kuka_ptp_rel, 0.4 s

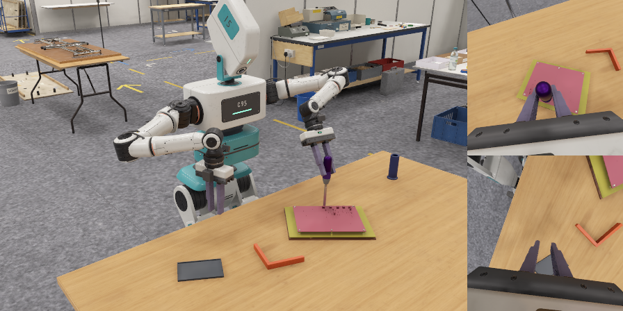R joints 73 69 -67 115 -92 99 -61, 400 -332 148, 0 0 -100, 97 26 0, 29. L joints 109 46 -110 126 -117 63 -106, 501 132 185, 56 -15 -81, -26 -97 0, 32. Torso joints 325. Base. Camera 1537 -1152 925, -72 57 -38, 63 78 -2

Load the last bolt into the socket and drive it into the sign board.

L: PTP_REL {A1 -0.02, A2 0.49, A3 -0.07, A4 0.61, A5 -0.25, A6 0.11, A7 0.13}
L: GRIP(0.3)
